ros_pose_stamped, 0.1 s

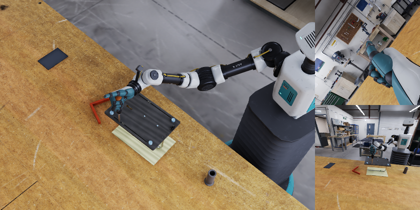R 782 -310 359, 52 85 6, 85 -53 3, 0, tips 55 100 78, 22 31 65, 5 29 63, -11 30 66, -28 38 71. Base. Camera 1193 520 1703, -35 -47 -81, -84 54 5
pose: {position: {x: 0.7820, y: -0.3096, z: 0.3592}, orientation: {x: -0.593, y: -0.344, z: -0.642, w: 0.343}}
gripper: {position: 0.0000}
thumb: {thumb_x: 0.0549, thumb_y: 0.0999, thumb_z: 0.0780}
index: {index_x: 0.0220, index_y: 0.0313, index_z: 0.0651}
middle: {middle_x: 0.0048, middle_y: 0.0285, middle_z: 0.0630}
ring: {ring_x: -0.0111, ring_y: 0.0299, ring_z: 0.0663}
little: {little_x: -0.0278, little_y: 0.0379, little_z: 0.0707}
base: {forward: 0.0000, left: 0.0000, turn_left: 0.000}

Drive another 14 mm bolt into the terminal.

pose: {position: {x: 0.7813, y: -0.3105, z: 0.3566}, orientation: {x: -0.591, y: -0.342, z: -0.643, w: 0.346}}
thumb: {thumb_x: 0.0543, thumb_y: 0.1001, thumb_z: 0.0780}
index: {index_x: 0.0216, index_y: 0.0350, index_z: 0.0616}
middle: {middle_x: 0.0048, middle_y: 0.0330, middle_z: 0.0581}
ring: {ring_x: -0.0113, ring_y: 0.0321, ring_z: 0.0613}
little: {little_x: -0.0278, little_y: 0.0381, little_z: 0.0690}
base: {forward: 0.0001, left: 0.0000, turn_left: 0.000}
